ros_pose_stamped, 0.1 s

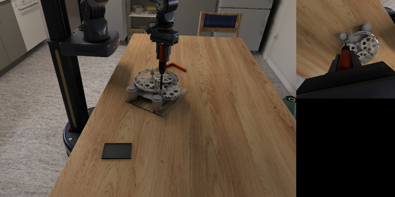R 478 -355 1035, -2 0 -100, -87 50 1, 33. Base. Camera 514 -1245 1439, -9 81 -57, 99 12 1
pose: {position: {x: 0.4785, y: -0.3546, z: 1.0352}, orientation: {x: 0.499, y: -0.866, z: -0.003, w: 0.008}}
gripper: {position: 0.0331}
base: {forward: 0.0000, left: 0.0000, turn_left: 0.000}

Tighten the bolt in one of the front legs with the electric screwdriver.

pose: {position: {x: 0.4775, y: -0.3538, z: 1.0289}, orientation: {x: 0.499, y: -0.867, z: 0.003, w: 0.003}}
gripper: {position: 0.0000}
base: {forward: 0.0000, left: 0.0002, turn_left: 0.000}
